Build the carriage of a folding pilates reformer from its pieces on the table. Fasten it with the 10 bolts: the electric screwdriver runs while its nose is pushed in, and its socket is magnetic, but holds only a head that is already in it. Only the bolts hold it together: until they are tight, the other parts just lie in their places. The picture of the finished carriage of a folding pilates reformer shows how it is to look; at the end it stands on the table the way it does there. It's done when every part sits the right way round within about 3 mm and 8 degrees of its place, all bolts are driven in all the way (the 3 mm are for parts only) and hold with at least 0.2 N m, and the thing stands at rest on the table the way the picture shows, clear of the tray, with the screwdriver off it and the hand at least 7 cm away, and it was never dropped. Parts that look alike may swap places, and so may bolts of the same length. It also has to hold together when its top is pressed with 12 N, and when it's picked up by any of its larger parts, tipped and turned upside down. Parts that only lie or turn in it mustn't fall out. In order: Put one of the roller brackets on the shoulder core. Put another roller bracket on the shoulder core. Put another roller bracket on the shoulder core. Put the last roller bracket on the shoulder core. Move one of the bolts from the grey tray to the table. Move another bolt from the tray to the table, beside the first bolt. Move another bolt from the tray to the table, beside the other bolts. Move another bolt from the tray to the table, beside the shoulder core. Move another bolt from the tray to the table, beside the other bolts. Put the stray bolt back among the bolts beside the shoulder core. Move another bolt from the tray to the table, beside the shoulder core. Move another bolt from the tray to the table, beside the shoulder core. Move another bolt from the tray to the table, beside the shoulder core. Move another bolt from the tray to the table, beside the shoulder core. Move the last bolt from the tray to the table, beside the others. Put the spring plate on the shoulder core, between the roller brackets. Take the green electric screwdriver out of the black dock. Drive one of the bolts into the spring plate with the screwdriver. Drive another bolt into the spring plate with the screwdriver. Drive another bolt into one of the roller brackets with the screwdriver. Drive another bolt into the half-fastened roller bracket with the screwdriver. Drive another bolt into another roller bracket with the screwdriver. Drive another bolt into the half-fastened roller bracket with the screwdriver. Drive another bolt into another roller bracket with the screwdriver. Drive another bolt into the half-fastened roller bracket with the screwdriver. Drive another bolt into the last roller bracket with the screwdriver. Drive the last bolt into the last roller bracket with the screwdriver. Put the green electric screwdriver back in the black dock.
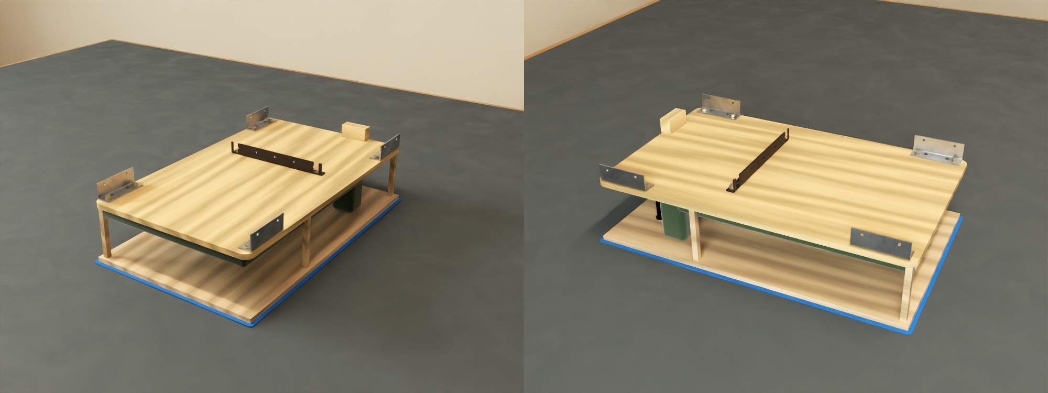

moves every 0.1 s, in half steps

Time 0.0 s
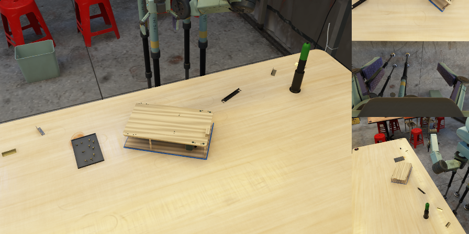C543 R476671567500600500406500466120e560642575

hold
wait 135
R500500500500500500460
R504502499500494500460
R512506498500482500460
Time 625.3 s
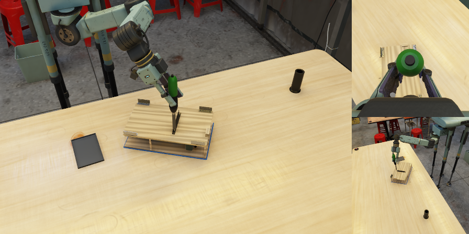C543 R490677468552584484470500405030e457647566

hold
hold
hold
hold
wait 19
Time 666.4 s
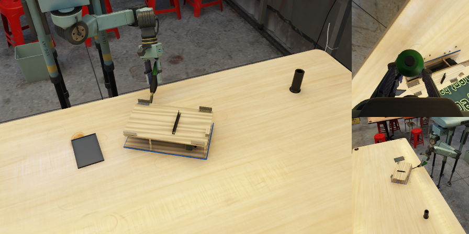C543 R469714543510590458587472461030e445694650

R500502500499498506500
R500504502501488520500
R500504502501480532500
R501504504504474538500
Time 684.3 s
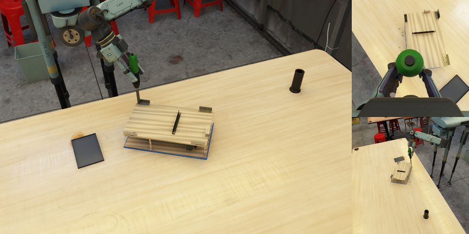C543 R454683510553583484470501405030e460645600

hold
R500510498
hold
hold
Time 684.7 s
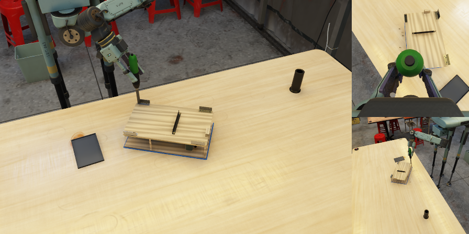C543 R454683510553583484470501405030e460645600

R502510500
hold
hold
hold
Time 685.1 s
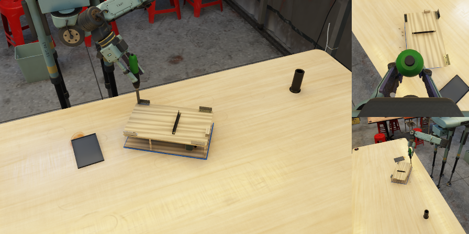C543 R454683510553583484470501405030e460645600

hold
hold
R500510500
hold
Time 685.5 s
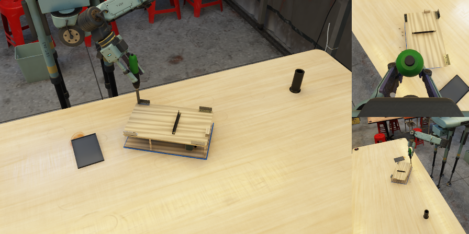C543 R454683510553583484470501405030e460645600

hold
hold
R502510500
R502510500500500502500
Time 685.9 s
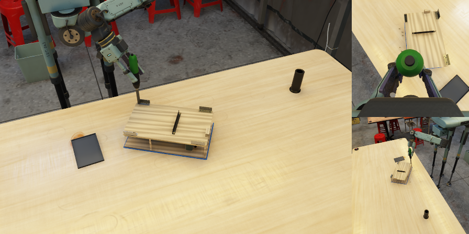C543 R454683510553583484470501405030e460645600

hold
hold
hold
hold
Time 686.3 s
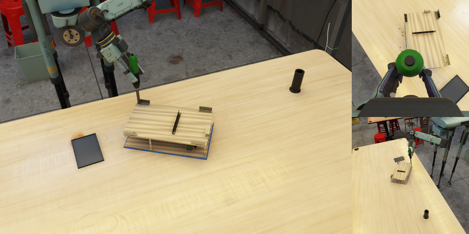C543 R454683510553583484470501405030e460645600

hold
hold
hold
hold
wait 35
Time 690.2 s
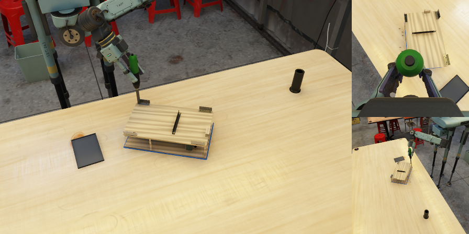C543 R454683510553583484470501405030e460645600

hold
hold
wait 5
R502508500
R502506500
